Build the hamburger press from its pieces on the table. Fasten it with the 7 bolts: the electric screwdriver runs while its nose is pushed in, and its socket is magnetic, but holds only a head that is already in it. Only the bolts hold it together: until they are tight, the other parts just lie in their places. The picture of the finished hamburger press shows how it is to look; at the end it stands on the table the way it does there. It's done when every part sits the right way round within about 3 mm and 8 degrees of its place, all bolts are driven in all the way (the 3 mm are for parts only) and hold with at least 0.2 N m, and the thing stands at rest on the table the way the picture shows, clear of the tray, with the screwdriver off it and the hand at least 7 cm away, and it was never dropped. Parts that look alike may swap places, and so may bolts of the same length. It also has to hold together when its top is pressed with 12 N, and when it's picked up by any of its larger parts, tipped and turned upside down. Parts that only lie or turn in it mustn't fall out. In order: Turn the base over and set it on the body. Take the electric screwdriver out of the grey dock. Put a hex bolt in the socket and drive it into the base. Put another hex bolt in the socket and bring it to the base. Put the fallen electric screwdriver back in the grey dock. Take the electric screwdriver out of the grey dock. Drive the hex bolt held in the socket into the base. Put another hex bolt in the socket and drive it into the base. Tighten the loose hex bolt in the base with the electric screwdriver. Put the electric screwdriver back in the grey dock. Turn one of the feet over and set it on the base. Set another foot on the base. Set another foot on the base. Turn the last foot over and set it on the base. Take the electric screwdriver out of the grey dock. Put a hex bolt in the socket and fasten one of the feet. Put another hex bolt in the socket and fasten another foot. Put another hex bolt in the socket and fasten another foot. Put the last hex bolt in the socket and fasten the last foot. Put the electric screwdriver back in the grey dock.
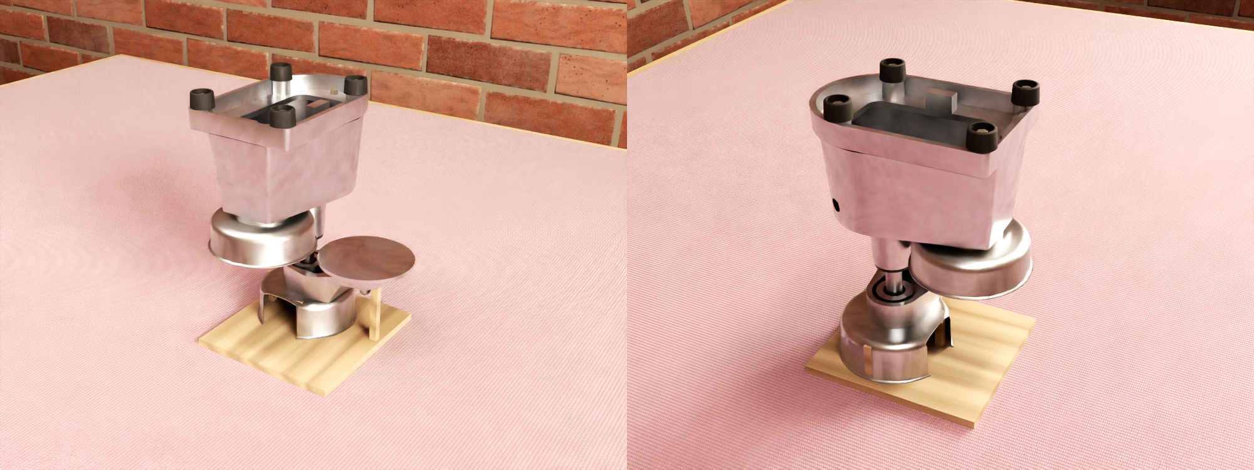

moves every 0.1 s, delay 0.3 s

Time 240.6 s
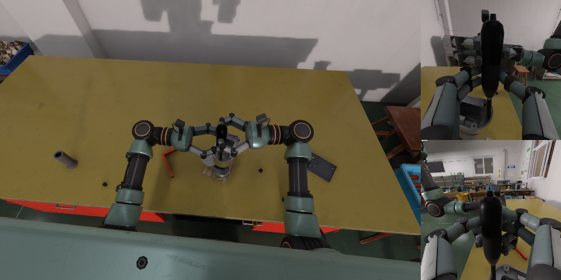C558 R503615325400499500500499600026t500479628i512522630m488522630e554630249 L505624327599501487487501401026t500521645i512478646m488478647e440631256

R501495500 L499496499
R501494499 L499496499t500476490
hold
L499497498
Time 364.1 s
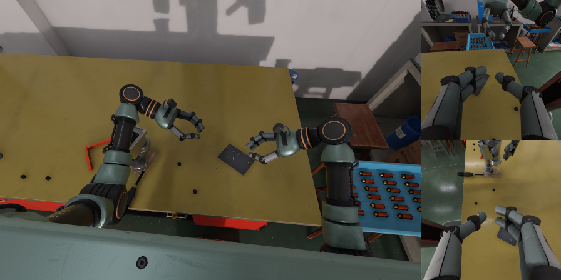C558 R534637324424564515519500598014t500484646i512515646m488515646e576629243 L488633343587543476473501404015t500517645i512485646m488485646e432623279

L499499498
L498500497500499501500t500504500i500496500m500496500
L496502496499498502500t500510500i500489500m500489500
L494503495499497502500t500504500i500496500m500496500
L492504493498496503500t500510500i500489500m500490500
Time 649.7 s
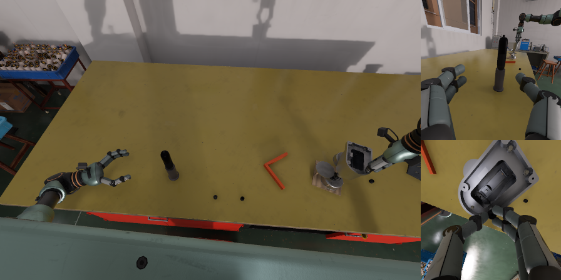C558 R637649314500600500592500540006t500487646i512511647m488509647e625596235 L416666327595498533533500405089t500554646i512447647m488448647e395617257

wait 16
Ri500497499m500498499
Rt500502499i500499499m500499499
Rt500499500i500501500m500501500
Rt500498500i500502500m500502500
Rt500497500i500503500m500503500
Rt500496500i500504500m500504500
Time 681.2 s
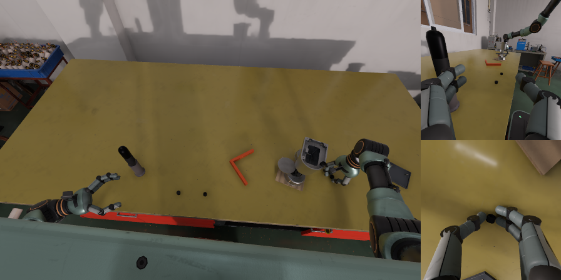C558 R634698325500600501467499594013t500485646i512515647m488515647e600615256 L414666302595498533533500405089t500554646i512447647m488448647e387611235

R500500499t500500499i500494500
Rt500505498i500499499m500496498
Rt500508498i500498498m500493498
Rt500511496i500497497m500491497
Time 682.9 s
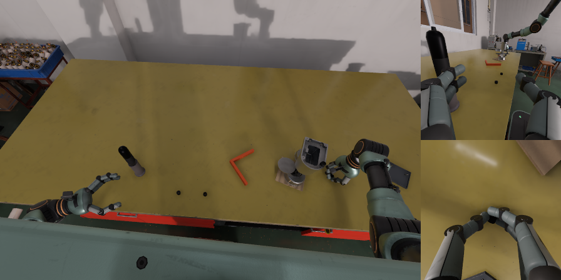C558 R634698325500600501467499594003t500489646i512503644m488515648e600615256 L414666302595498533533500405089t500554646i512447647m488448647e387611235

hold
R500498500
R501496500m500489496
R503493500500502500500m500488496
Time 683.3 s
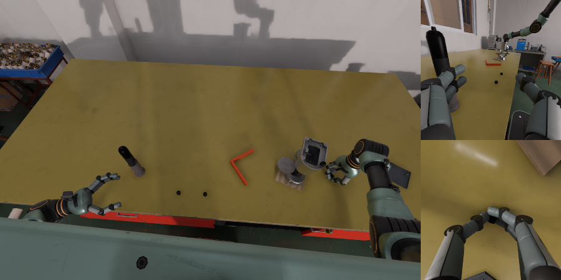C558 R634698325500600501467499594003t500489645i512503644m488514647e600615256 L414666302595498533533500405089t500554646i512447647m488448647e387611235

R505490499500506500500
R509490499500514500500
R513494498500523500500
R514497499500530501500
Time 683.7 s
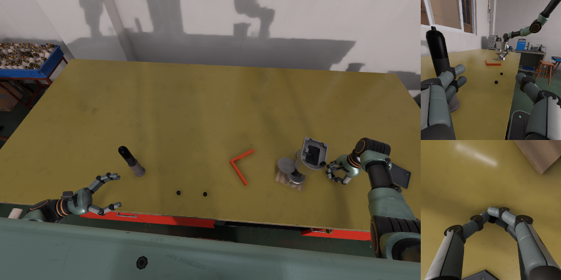C558 R635696325500600501470499596003t500489645i512503644m488514648e601615256 L414666302595498533533500405089t500554646i512447647m488448647e387611235

R513499499500535501500m500488495
R509499500500536500500
R505499500500537499500
R499499501500536499500
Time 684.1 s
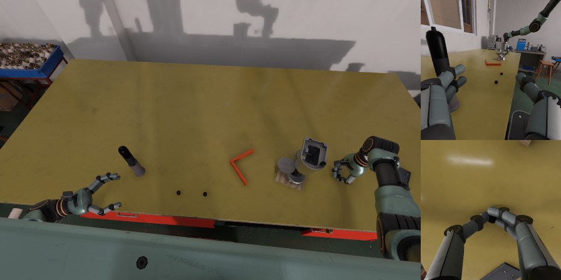C558 R640695324499600501517499599002t500489645i512503644m488514648e603612258 L414665302595498533533500405089t500554646i512447647m488448647e387611235

R495499501500536500500
R490499502502535501500
R486499502504534501500
R487500500510528503500
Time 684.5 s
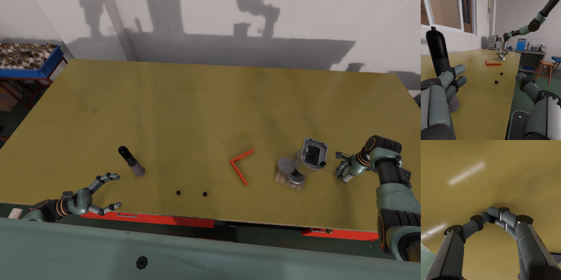C558 R640695325500600501558499582002t500489645i512503644m488514647e603612259 L414665302595498533533500405089t500554646i512447647m488448647e387611235

R490502498518520505500
R495503495526513507500
R498503494531507508500
R501502494532505508500
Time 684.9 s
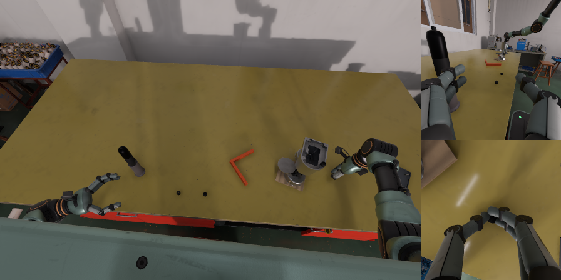C558 R634695326498598519586492550002t500489645i512503644m488514647e604615248 L414666302595498533533500405089t500554646i512447647m488448647e387611235

R501501495530503507500
R501500496527503507500
R502501496523503506500
R503501497519502504500
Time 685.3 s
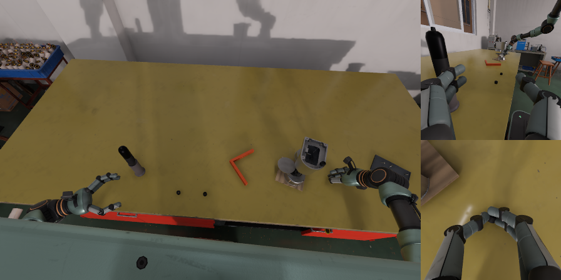C558 R633696327491584554590484539002t500489645i512503644m488514647e609614229 L414665302595498533533500405089t500554646i512447647m488448647e387611235

R501501496517502504500
R500501497517502505500
R500503497518502505500
R501503498520501505500
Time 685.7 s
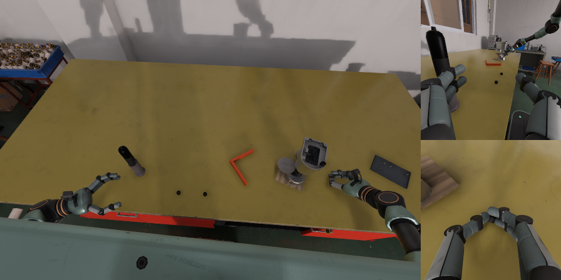C558 R634696326489564576593480531002t500489645i512503644m488514647e608614223 L414665302595498533533500405089t500554646i512447647m488448647e387611235

R501503498520501505500
R501502499515502504500
R500501500509501502500
hold
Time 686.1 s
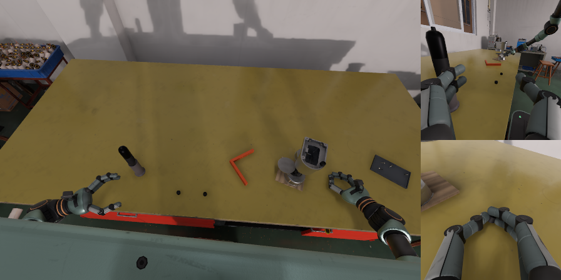C558 R634697325486541590595480524002t500489645i512503644m488513647e604618229 L414665302595498533533500405089t500554646i512447647m488448647e387611235

R500499499502500500500
hold
hold
hold
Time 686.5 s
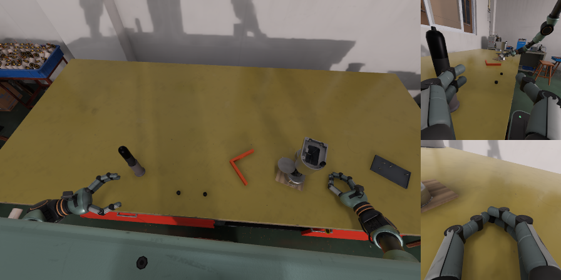C558 R634697325487534593596480521002t500489645i512503644m488513647e602619234 L414666302595498533533500405089t500554646i512447647m488448647e387611235

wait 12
Rt500505498m500490496
Rt500502499m500496499
Rt500499500m500501500
Rt500498500i500502500m500502500
Rt500497500i500504500m500503500
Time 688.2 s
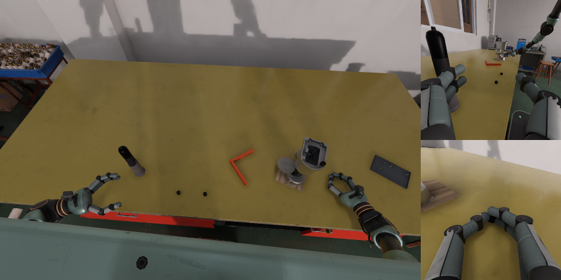C558 R634697325487533593596480521002t500489645i512503644m488513647e602619234 L414666302595498533533500405089t500554646i512447647m488448647e387611235

Rt500496500i500505501m500504500
Rt500496500i500509502
Ri500509502m500501500
Ri500508502m500499500
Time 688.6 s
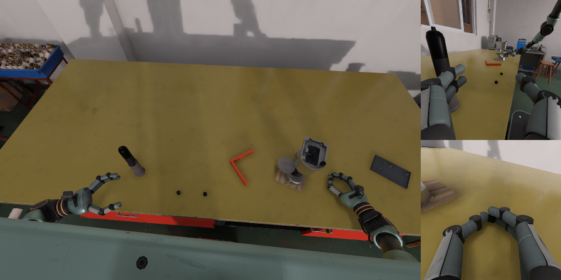C558 R634697325487533593596480521007t500486646i512505644m488516647e602619234 L414665302595498533533500405089t500554646i512447647m488448647e387611235

Ri500505501m500498499
Rt500498500i500505501m500500499
Rt500496500i500505500m500502499
Rm500503500
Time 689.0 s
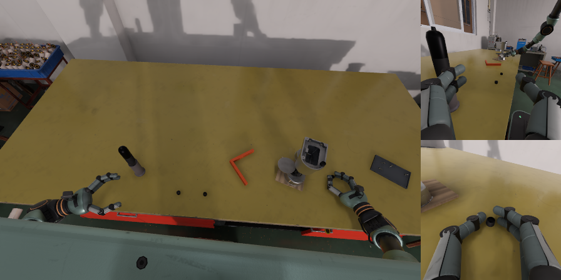C558 R634697325487533593596480521016t500483646i512514646m488518647e602619234 L414666302595498533533500405089t500554646i512447647m488448647e387611235

Ri500503500
hold
hold
hold
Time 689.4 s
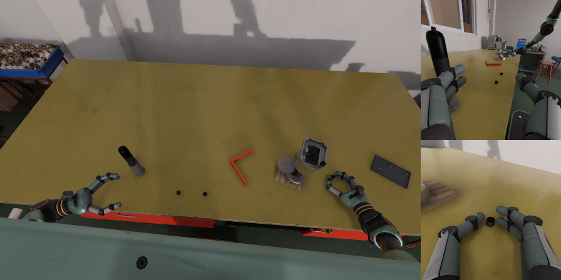C558 R634697325487533593596480521023t500479646i512519646m488519647e602619234 L414665302595498533533500405089t500554646i512447647m488448647e387611235

R500497499
R500494499499500500500
R501491498495500499500
R502489498490499498500
R501489498486498497500
R501490499483497496500
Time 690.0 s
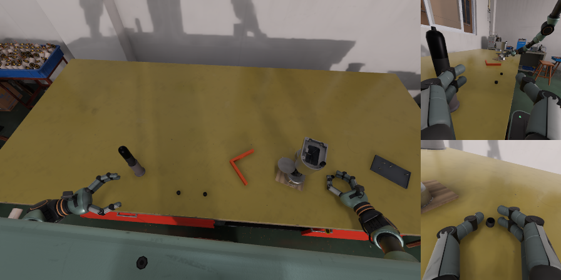C558 R634696325487535593596480521024t500479646i512520647m488520647e603618229 L414666302595498533533500405089t500554646i512447647m488448647e387611235

R501492499482497495500
R501493499482498495500
R501495498482498495500
R501495498482498496500
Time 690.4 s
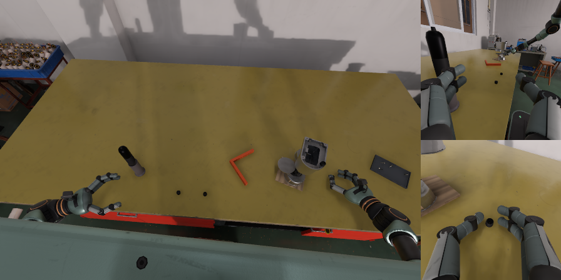C558 R635693325486554583594481528024t500479646i512520647m488520647e609613221 L414665302595498533533500405089t500554646i512447647m488448647e387612235

R502495498481497496500
R502496498479497495500
R502495499473497493500
R503493499467496491500
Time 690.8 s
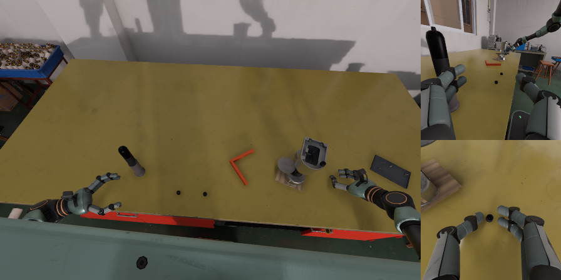C558 R635691324488574566592483536024t500479646i512520647m488520647e613610222 L414665302595498533533500405089t500554646i512447647m488448647e387611235

R503493499466496491500
R502494498469497492500
R500495499476498494500
R499496498484498496500
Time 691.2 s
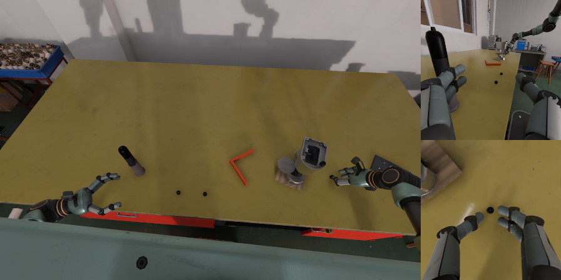C558 R636690322493595532588490547024t500479646i512520647m488520647e611612236 L414665302594498533533500405089t500554646i512447647m488448647e387611235

R499498498491498498500
hold
hold
hold
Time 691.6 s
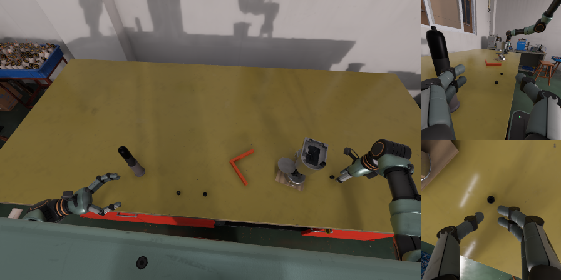C558 R637688320500600502586499551024t500479646i512520647m488520647e607613248 L414666302594498533533500405089t500554646i512447647m488448647e387611234

hold
hold
hold
hold
hold
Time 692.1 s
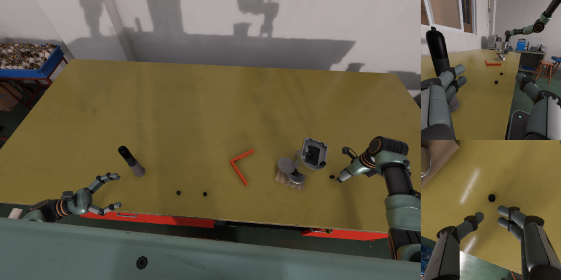C558 R637689320500600501586499551024t500479646i512520647m488520647e606613249 L414666302595498533533500405089t500554646i512447647m488448647e387611235

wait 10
R499501501
R498504503
R496509507
R495512509
R495513508
R495513507
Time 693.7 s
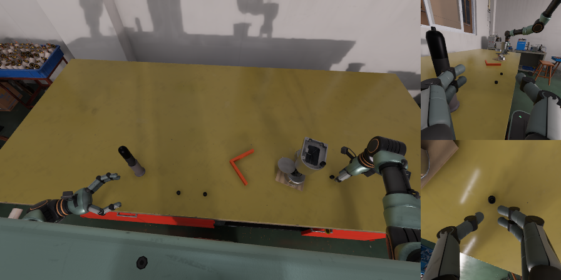C558 R636691322500600501586499551024t500479646i512520647m488520647e605614252 L414665302595498533533500405089t500554646i512447647m488448647e387611235

R497511503
R499509501
R500506499500501500500
R500503499
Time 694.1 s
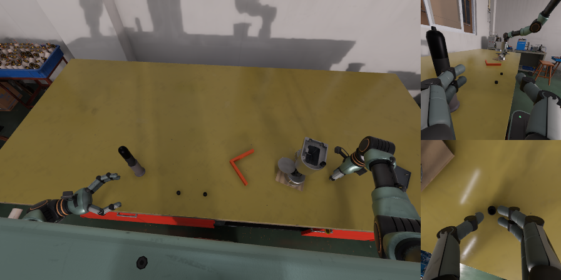C558 R634696325500600501586499551024t500479646i512520647m488520647e601614257 L414666302594498533533500405089t500554646i512447647m488448647e387611235

R500501499
hold
hold
hold
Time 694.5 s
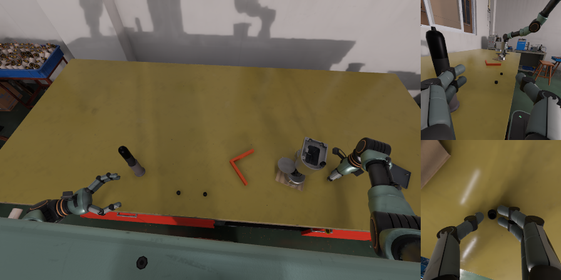C558 R634698325500600501586500551024t500479646i512520647m488520647e601614258 L414665302595498533533500405089t500554646i512447647m488448647e387611235

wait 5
Rt500506500i500495500m500495500
hold
Rt500506500i500495500m500495500
Rt500506500i500495500m500495500
Rt500506500i500495500m500495500
Rt500506500i500495500m500495500
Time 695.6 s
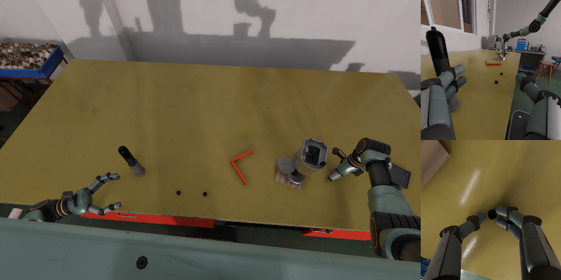C558 R634698325500600501586499551014t500484646i512515647m488515647e601614258 L414665302595498533533500405089t500554646i512447647m488448647e387611235

Rt500501500i500497500m500497500
Rt500504498i500497499m500497499
Rt500507496i500495497m500495497
Rt500510495i500493497m500493497
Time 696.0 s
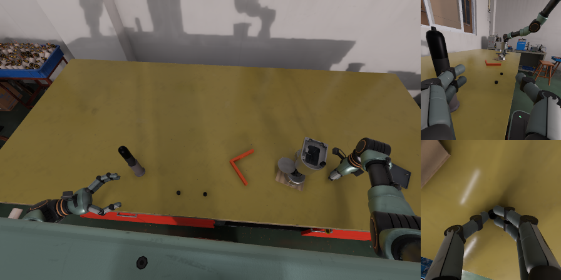C558 R634698325500600501586499551008t500488647i512512647m488512647e601614258 L414666302595498533533500405089t500554646i512447647m488448647e387611235

Ri500494497
Ri500494498
hold
hold
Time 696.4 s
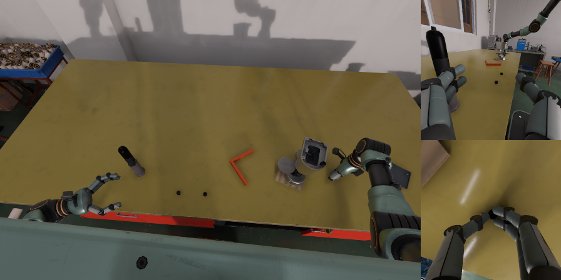C558 R634698325500600501586499551005t500489645i512511646m488512647e601614258 L414666302595498533533500405089t500554646i512447647m488448647e387611235

hold
Rt500508497m500493497
hold
hold
hold
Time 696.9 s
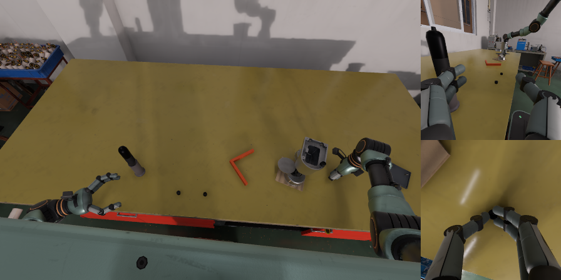C558 R634698325500600501586499551005t500489645i512511647m488512647e601614258 L414666302595498533533500405089t500554646i512447647m488448647e387611235

hold
R500498499t500507497m500495498
R500495499i500495498
R500492499t500506498m500496499
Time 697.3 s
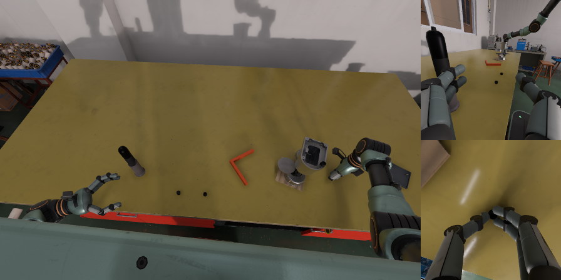C558 R634698325500600501586499551005t500489645i512511646m488511646e601614258 L414666302595498533533500405089t500554646i512447647m488448647e387611235

R500488499i500496499
R500486500t500505498
R500488499
R500491499
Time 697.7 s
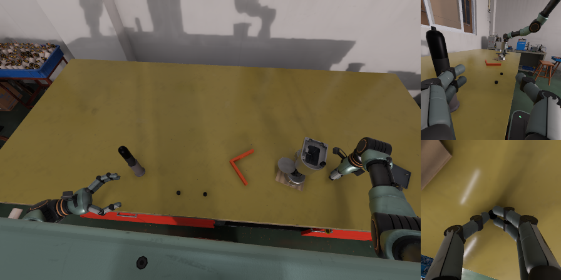C558 R634696325500600501586499551006t500489646i512511646m488512646e601614256 L414665302595498533533500405089t500554646i512447647m488448647e387611235

hold
Ri500496498
Rt500505498
hold
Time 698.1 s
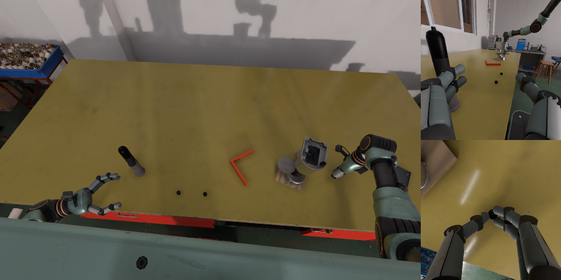C558 R634692325500600501586499551006t500489646i512512647m488512647e603614255 L414666302595498533533500405089t500554646i512447647m488448647e387611235

Rm500496499
hold
hold
Rm500496498
